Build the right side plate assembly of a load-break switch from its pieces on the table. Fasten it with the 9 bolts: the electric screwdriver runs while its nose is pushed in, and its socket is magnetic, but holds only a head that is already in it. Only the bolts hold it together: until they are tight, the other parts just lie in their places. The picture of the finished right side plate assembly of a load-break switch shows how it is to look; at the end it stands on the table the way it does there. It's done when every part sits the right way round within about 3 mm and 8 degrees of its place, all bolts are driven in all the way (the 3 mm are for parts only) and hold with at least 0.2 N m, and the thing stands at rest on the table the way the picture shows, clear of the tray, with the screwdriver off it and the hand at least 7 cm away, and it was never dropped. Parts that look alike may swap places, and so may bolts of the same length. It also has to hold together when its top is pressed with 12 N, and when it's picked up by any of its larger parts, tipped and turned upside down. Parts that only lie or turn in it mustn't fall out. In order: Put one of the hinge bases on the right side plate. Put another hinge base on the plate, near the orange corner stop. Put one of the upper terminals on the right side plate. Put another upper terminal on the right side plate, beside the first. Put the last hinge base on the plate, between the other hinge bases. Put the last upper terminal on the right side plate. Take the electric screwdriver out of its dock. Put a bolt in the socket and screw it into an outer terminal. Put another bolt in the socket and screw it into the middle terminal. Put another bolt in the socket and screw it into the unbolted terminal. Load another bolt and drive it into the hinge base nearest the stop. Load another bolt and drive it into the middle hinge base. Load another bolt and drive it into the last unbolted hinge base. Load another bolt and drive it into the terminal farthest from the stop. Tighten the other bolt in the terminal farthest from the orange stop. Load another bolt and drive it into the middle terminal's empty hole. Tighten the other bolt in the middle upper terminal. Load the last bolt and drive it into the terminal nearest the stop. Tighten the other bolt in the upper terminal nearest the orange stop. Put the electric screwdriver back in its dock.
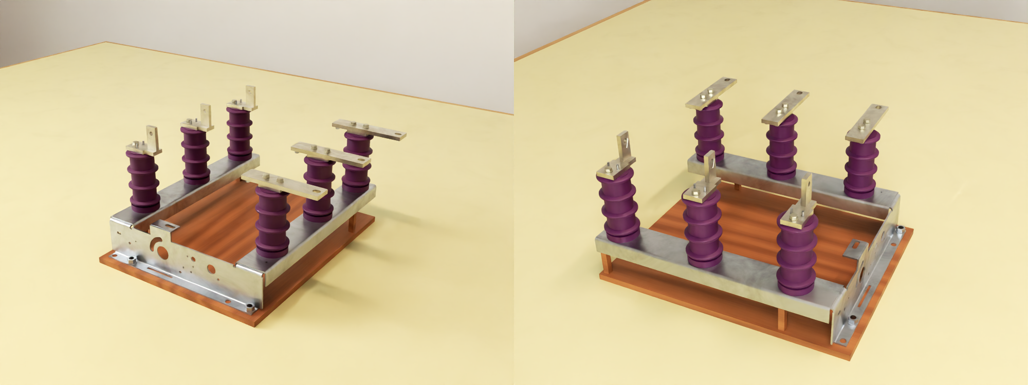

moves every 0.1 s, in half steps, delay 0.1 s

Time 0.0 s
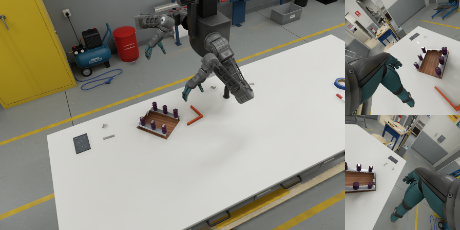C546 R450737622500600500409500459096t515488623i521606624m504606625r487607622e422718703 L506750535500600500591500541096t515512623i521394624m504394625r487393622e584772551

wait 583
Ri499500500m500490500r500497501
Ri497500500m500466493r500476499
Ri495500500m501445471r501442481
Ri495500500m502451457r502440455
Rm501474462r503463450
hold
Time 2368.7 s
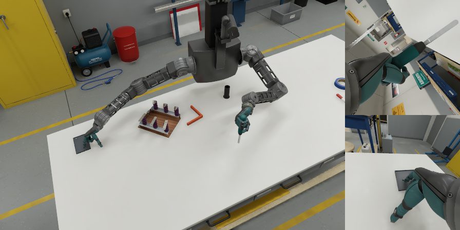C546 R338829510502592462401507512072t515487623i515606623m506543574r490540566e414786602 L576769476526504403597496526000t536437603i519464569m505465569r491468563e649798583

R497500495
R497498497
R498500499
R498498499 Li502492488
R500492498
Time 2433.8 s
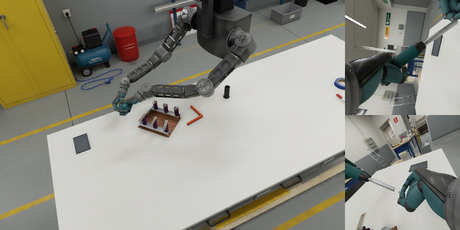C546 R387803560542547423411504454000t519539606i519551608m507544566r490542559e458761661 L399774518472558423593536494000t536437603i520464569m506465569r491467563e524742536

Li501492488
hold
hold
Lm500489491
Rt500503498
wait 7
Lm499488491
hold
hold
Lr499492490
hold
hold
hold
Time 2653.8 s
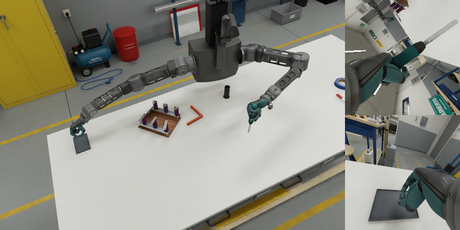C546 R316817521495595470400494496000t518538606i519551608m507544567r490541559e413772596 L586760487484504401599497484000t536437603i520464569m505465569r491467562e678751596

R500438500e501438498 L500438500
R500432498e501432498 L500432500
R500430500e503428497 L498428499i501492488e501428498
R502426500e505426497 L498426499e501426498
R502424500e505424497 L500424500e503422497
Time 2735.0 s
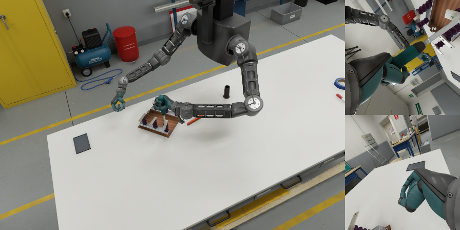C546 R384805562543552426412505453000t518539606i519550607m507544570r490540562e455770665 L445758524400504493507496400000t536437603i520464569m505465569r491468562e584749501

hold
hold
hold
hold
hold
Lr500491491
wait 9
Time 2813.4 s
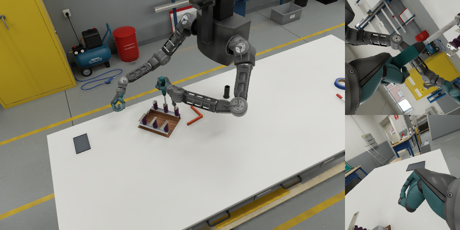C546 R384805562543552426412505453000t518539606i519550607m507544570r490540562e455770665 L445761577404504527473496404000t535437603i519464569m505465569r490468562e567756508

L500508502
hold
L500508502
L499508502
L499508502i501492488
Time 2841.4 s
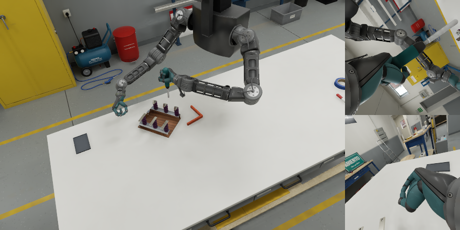C546 R396795539556552435422505437000t518539606i519550607m507544570r490540562e448759655 L454739564400503506494496400000t536437603i520464569m505465569r491467562e584738513

B491480571
B489479575
B488478578
B486479579
B484480580
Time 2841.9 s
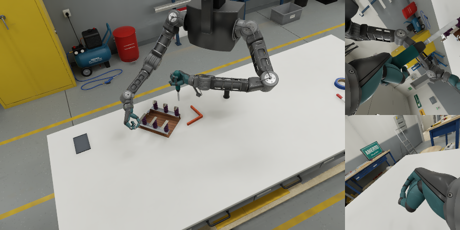C546 R424795511571552453443505418000t518539606i519550607m507544570r490540562e441759637 L472739551403503478522496403000t536437603i520464569m505465569r491467562e610738537

B483480580
B483482579
B482484577
B482486573
B483488568
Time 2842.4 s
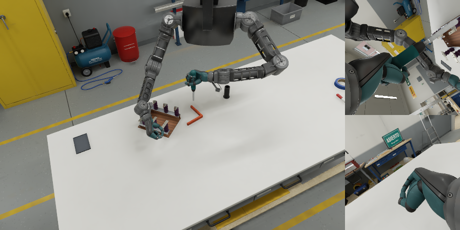C546 R464795494582552477469505405000t518539606i519550607m507544570r490540562e443759619 L498739547414503450550496414000t536437603i520464569m505465569r491467562e634738574

B485490562
B486491555
B487493548
Lm501489491 B489496540
B492497532
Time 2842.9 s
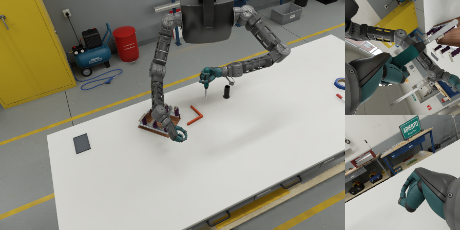C546 R497795490585552495490505401000t518539606i519550607m507544570r490540562e450759607 L519739549426503433567496426000t536437603i520464569m505465569r491467562e647738607

B494497523
Lm500489491 B496499514
hold
hold
hold
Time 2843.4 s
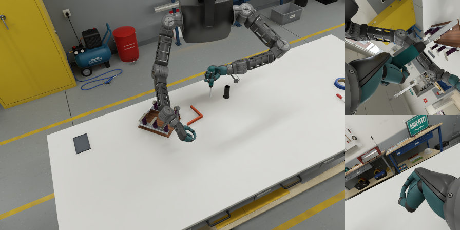C546 R507795490585552500496505400000t518539606i519550607m507544570r490540562e454759603 L526739550430503428572496430000t536437603i520464569m506465569r491468562e650739618

hold
Lm499489491r500491492
hold
hold
hold
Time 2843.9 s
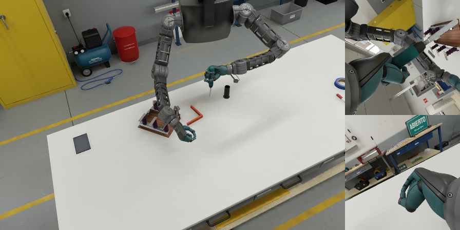C546 R507795490585552500496505400000t518539606i519550607m507544570r490540562e454759604 L526739550430503428572496430000t536437603i520464569m505465569r491467563e650739618

hold
hold
hold
hold
Lr499492491
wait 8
Lm500489490
hold
hold
hold
hold
hold
hold
hold
Lm500489491
hold
hold
hold
L503500505502502500500
L508502515502506501500
L517506527502512501500
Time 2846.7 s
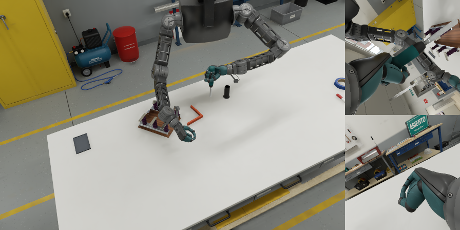C546 R507795490585552500496505400000t518539606i519550607m507544570r490540562e454759604 L526739551430503429571496429000t536437603i520464569m506465569r491467562e650739618

L527512543503520503500
L535516557503524505500
L538520569501528506500
L539520575501530506500
L541522576501530504500
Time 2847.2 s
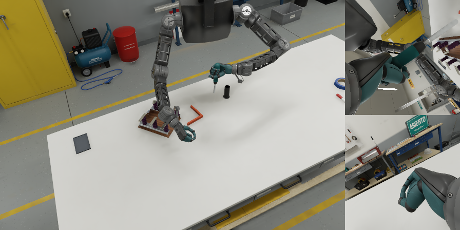C546 R507795490585552500496505400000t518539606i519550607m507544570r490540562e454759604 L534743566416500445555500416000t536437603i520464569m506465569r491467562e654743628

L541522576499528502500
L540520577499526502500
L538520577498524500500
L540520577497522497500
L542520578499522494500
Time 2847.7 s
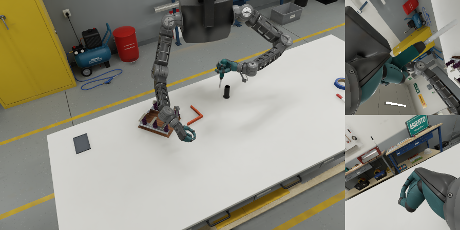C546 R507795490585552500496505400000t518539606i519550607m507544570r490540562e454759604 L545749588406497466534500406000t536437603i520464569m506465569r491467562e662742640

L542520578499520494500
L536522571499518494500
L530526563500516492500
L522528548500512492500
L516526531501508494500
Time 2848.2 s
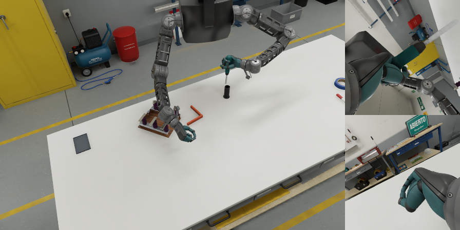C546 R507795490585552500496505400000t518539606i519550607m507544570r490540562e454759604 L554755608402502482518497402000t536437603i520464569m506465569r491467562e669735651

L508522517
L503518505
L500510500
L500502500
hold
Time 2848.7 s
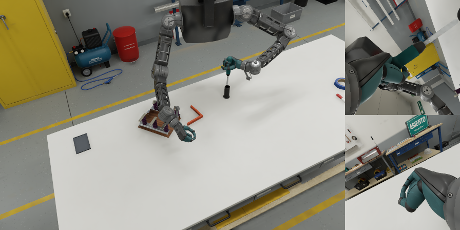C546 R507795490585552500496505400000t518539606i519550607m507544570r490540562e454759604 L556760611401503484516497401000t536437603i520464569m506465569r491468562e670735653

L502500500500500498500
hold
hold
hold
L500498500
hold
hold
hold
hold
hold
hold
hold
hold
hold
hold
hold
hold
hold
hold
hold
hold
hold
Lm499489491
hold
hold
hold
hold
hold
Lm500489491
hold
hold
hold
hold
hold
hold
hold
hold
hold
Lm500489491
hold
hold
hold
hold
hold
hold
hold
hold
hold
hold
hold
hold
hold
hold
hold
hold
hold
hold
hold
hold
Lr500491492
Lm500489490
hold
hold
hold
Lr499491492
hold
hold
hold
hold
hold
hold
hold
hold
Lr499492491
Lm500489491
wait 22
Lr500491491
hold
hold
Li501493486
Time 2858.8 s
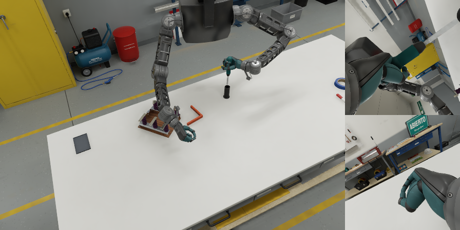C546 R507795490585552500496505400000t518539606i519550607m507544570r490540562e454759604 L556760611401503484516496401000t536437603i520464569m506465569r491467562e670734653

L500500500
L500504500
L500508500
L500512500
L500516500m499489490
L500516500i501492487
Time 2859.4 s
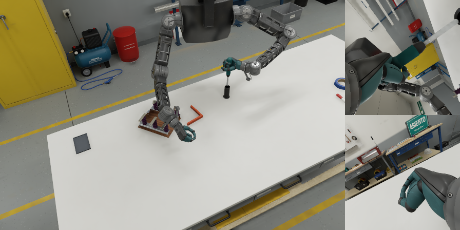C546 R507795490585552500496505400000t518539606i519550607m507544570r490540562e454759604 L556762611401503484516496401000t536437603i520464569m506465569r491467562e670735653

L500512500
L500506500m500489491r499491492
hold
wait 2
L500500498
hold
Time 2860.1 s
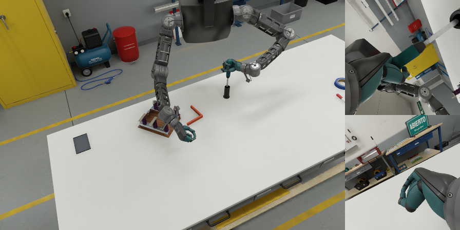C546 R507795490585552500496505400000t518539606i519550607m507544570r490540562e454759604 L556765611401503484516496401000t536437603i520464569m505465569r491467562e669736653

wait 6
L502500500
L502502500
L500506500
L499508502
L500508502500502498500
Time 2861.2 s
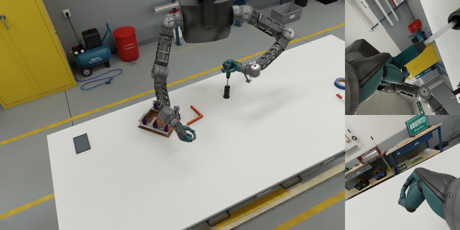C546 R507795490585552500496505400000t518539606i519550607m507544570r490540562e454759604 L556766611401503484516496401000t536437603i520464569m505465569r491467562e669737653

L502508500
L500510498
L500510500
L500510500
L500510500i502492488
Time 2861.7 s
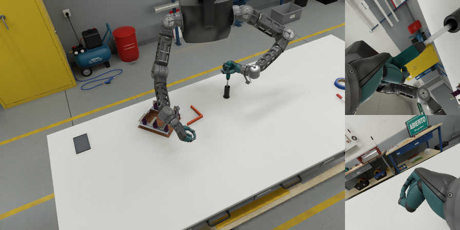C546 R507795490585552500496505400000t518539606i519550607m507544570r490540562e454759604 L556769611401503485515496401000t536437603i520464569m505465569r491467562e668738653

L500510500500500500500
L500510500
L500510498
L500510498
L500510500
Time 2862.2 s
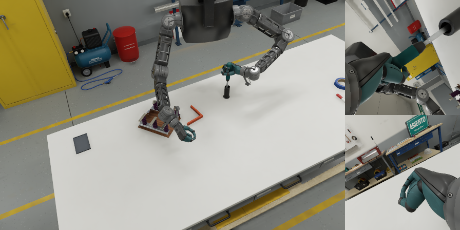C546 R507795490585552500496505400000t518539606i519550607m507544570r490540562e454759604 L556772611401503485515496401000t536437603i520464569m505465569r491467563e667739653

L500508502i501492487
L500508500
L500510500r499492491
L500510500
L500510500
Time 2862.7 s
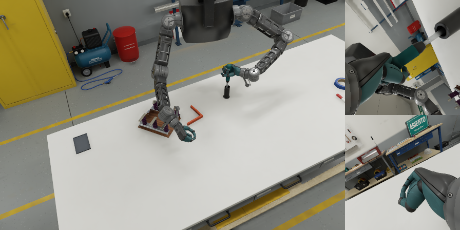C546 R507795490585552500496505400000t518539606i519550607m507544570r490540562e454759604 L556775611401503485515496401000t536437603i520464569m505465569r491467562e666741652

L500510500
L500510500
L500508500
L500508500
L502510500
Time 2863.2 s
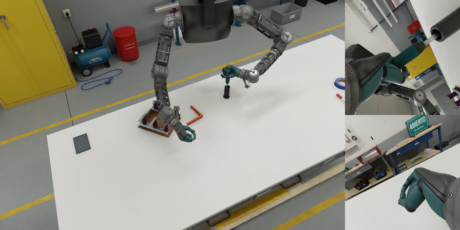C546 R507795490585552500496505400000t518539606i519550607m507544570r490540562e454759604 L556777611401503485515496401000t536437603i520464569m505465569r491468562e666742652

L502512500
L500510500
L500510500
L500510498r500491491
L500510498
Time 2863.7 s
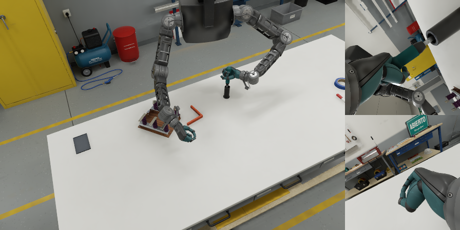C546 R507795490585552500496505400000t518539606i519550607m507544570r490540562e454759604 L556781611401503485515496401000t536437603i520464569m505465569r491468562e665743652

L500510500i501492488
L500510502m500489491
L502510500
L502510500
L500510500
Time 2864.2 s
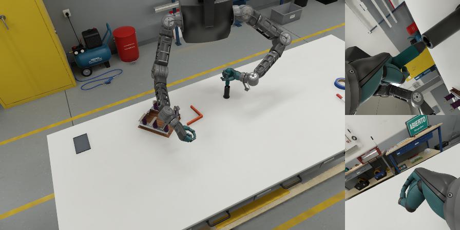C546 R507795490585552500496505400000t518539606i519550607m507544570r490540562e454759604 L556784611401503485515496401000t536437603i520464569m506465569r491467562e664744652

L500510500
L500510500
L500510500
L500510500
L500508500
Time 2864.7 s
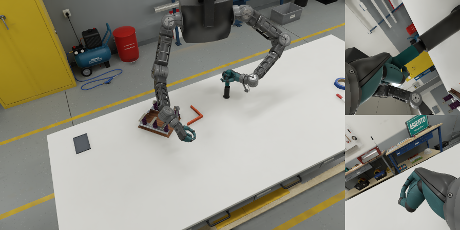C546 R507795490585552500496505400000t518539606i519550607m507544570r490540562e454759604 L556787611401503485515496401000t536437603i520464569m506465569r491467562e663746652

L500508500
L500506500
L498504500
L498504500
L500498500r499492491
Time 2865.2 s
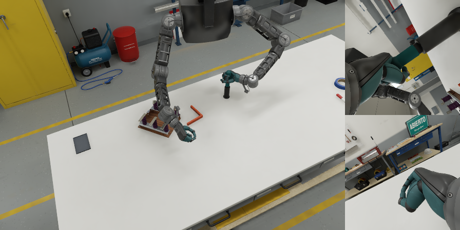C546 R507795490585552500496505400000t518539606i519550607m507544570r490540562e454759604 L556788611401504485515496401000t536437603i520464569m506465569r491467562e663746652

hold
hold
hold
hold
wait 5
L498500500500500500500i500496496m500499499r500497498
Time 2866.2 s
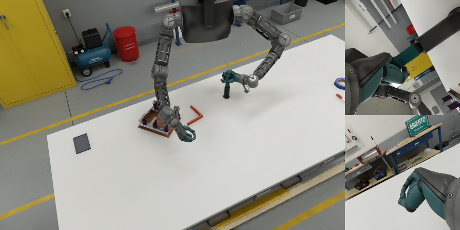C546 R507795490585552500496505400000t518539606i519550607m507544570r490540562e454759604 L556788611401503485515496401000t536437603i520464569m506465569r491468562e663746652

Lt499500501i500498500m500498499
Lt498511510i500501520m500497512r499498502
Lt493535522i502481547m499481539r499494527
Lt488560520i503444553m499448552r497471551
Lt486555511i502435534m499441540r495438552
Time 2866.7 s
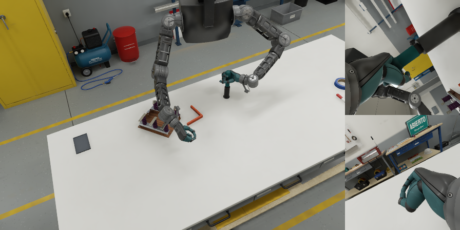C546 R507795490585552500496505400000t518539606i519550607m507544570r490540562e454759604 L556788611401503485515496401000t533458620i520458607m505457598r490467581e663746652

Lt487540499i499454507m499455516r498433528
Lt490521496i499479497m500475502
Li499492497m500486499r501481498
Lr500493499
hold
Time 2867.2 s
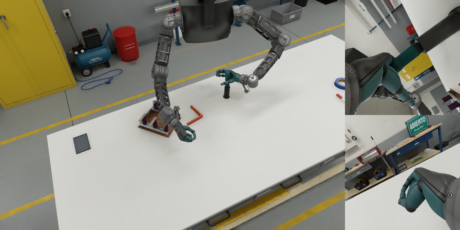C546 R507795490585552500496505400000t518539606i519550607m507544570r490540562e454759604 L556788611401503485515496401096t516511623i521396624m504396626r487395622e663746652

Li500500501
Li500501501
Li500501501
Li500499500
L502500501
L509500502
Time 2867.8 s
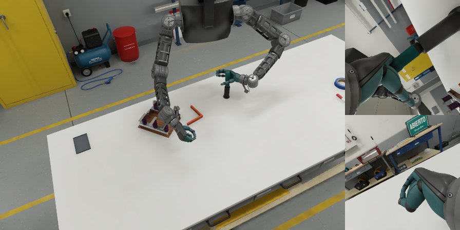C546 R507795490585552500496505400000t518539606i519550607m507544570r490540562e454759604 L556788611401503485515496401096t515512623i521395625m504394625r487393622e663746652

L519500503
L532500504
L545500507
L556498509
L560498508
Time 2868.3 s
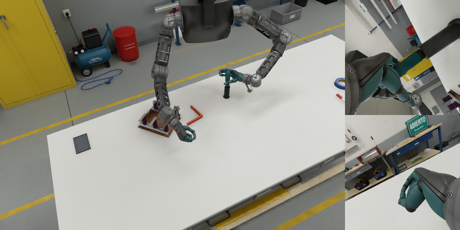C546 R507795490585552500496505400000t518539606i519550607m507544570r490540562e454759604 L563788612401503485515496401096t515512623i521395624m504394625r487393622e666743655

L560498510
L558498510
L551498508
L540498505
L528500503
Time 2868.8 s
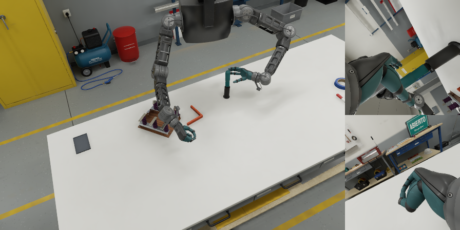C546 R507795490585552500496505400000t518539606i519550607m507544570r490540562e454759604 L579787615401503485515496401096t515512623i521395624m504394625r487393622e671734659

L516500504
L507500502
hold
hold
hold
hold
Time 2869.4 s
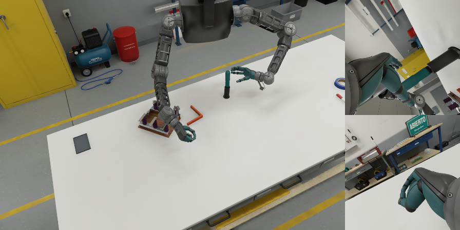C546 R507795490585552500496505400000t518539606i519550607m507544570r490540562e454759604 L583787615401503485515496401096t515512623i521395624m504394625r487393622e672732661

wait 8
R500496500
R500488500
R500478500
R498464500
R498454500
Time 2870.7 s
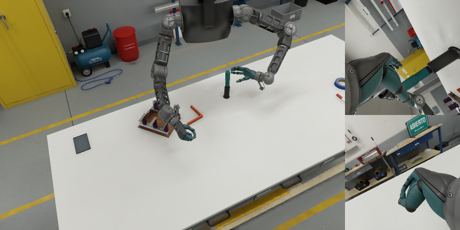C546 R507791490585552500496505400000t518539606i519550607m507544570r490540562e453759604 L583787615401503485515496401096t515512623i521395624m504394625r487393622e672732661

R500450500
R502456500
R502468500
R500482500
R500492500
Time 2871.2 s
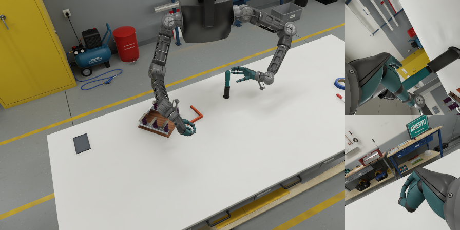C546 R507780490585552499496505400000t518539606i519550607m507544570r490540562e449758604 L583787615401503485515496401096t515512623i521395624m504394625r487393622e672732661

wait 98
Ri500499500
Rt501492510i498509510m500500501r500500501
Rt499470519i495534519m500500502r500500502
Rt498456516i494551514r500500503
Rt500460507i498541505m499500502r500500503
